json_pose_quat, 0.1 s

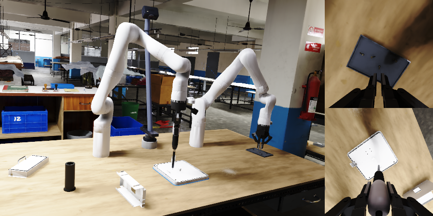R 418 -70 232, 1 0 -100, 86 -51 1, 34. L 315 657 58, 0 0 -100, 83 56 0, 9. Camera 1456 -725 551, -86 47 -18, 47 88 8
{"right": {"position": [0.418, -0.070, 0.232], "rotation": [0.003, 0.868, 0.496, 0.002], "gripper": 0.034}, "left": {"position": [0.315, 0.657, 0.058], "rotation": [0.001, -0.469, -0.883, 0.002], "gripper": 0.009}}

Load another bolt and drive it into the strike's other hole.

{"right": {"position": [0.420, -0.075, 0.231], "rotation": [0.002, 0.867, 0.498, 0.000], "gripper": 0.000}, "left": {"position": [0.315, 0.657, 0.054], "rotation": [0.001, -0.477, -0.879, 0.002], "gripper": 0.010}}
